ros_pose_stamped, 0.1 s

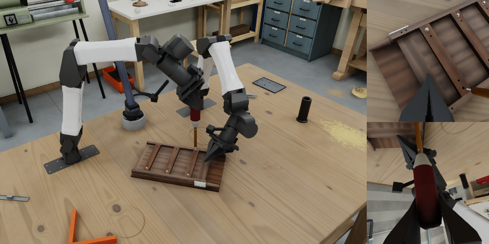R 331 83 231, 42 57 -70, -81 59 -1, 35. L 400 78 38, 0 -59 -80, -100 0 -1, 0. Camera 1027 -464 782, -67 47 -58, 59 81 -2
right_pose: {position: {x: 0.3313, y: 0.0828, z: 0.2308}, orientation: {x: -0.420, y: 0.822, z: 0.173, w: 0.345}}
right_gripper: {position: 0.0350}
left_pose: {position: {x: 0.3997, y: 0.0779, z: 0.0377}, orientation: {x: 0.670, y: -0.673, z: 0.223, w: 0.220}}
left_gripper: {position: 0.0000}

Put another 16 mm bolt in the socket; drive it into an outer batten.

right_pose: {position: {x: 0.3317, y: 0.0829, z: 0.2300}, orientation: {x: -0.420, y: 0.822, z: 0.173, w: 0.345}}
right_gripper: {position: 0.0302}
left_pose: {position: {x: 0.3997, y: 0.0779, z: 0.0378}, orientation: {x: 0.669, y: -0.674, z: 0.223, w: 0.219}}
